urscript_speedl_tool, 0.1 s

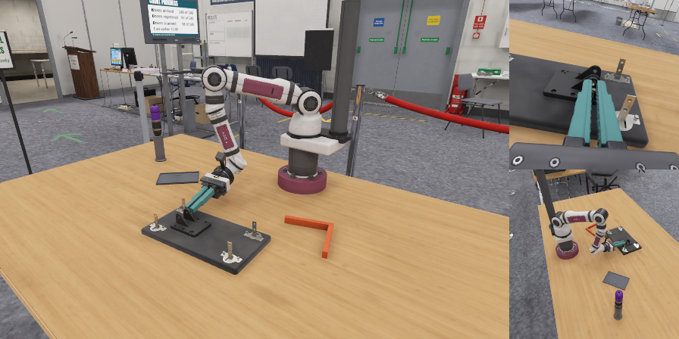R -175 426 772, -46 20 -86, -88 -6 46, 6. Camera 1232, 0 38 93, 100 0 0

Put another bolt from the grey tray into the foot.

speedl(in_tool([-0.014, 0.002, 0.005, 0.00, 0.00, 0.00]), a=5)
rq_move(254)
